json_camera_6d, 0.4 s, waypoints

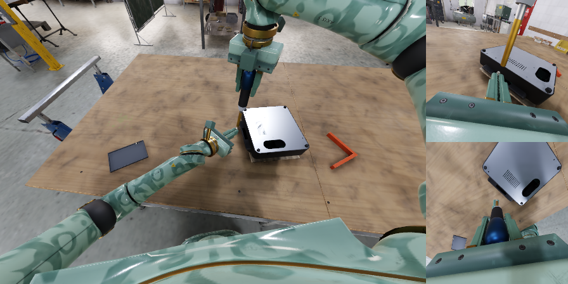R 95 -152 409, 0 56 83, 87 41 -27, 35. L 84 -41 566, 72 -41 56, 68 61 -42, 2. Base. Head -9 56. Camera 530, 0 -56 -83
{"right": {"position": [0.095, -0.152, 0.409], "rotation": [0.492, -0.724, 0.483, 0.871, 0.409, -0.274], "gripper": 0.035}, "left": {"position": [0.084, -0.041, 0.566], "rotation": [0.173, -0.681, -0.712, 0.675, 0.608, -0.417], "gripper": 0.002}, "base": [0.000, 0.000, 0.000], "head": [-0.152, 0.975]}

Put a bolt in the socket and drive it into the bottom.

{"right": {"position": [0.095, -0.153, 0.409], "rotation": [0.492, -0.724, 0.483, 0.871, 0.409, -0.273], "gripper": 0.000}, "left": {"position": [0.089, -0.043, 0.568], "rotation": [0.172, -0.679, -0.714, 0.675, 0.609, -0.417], "gripper": 0.000}, "base": [0.000, 0.000, 0.000], "head": [-0.152, 0.975]}
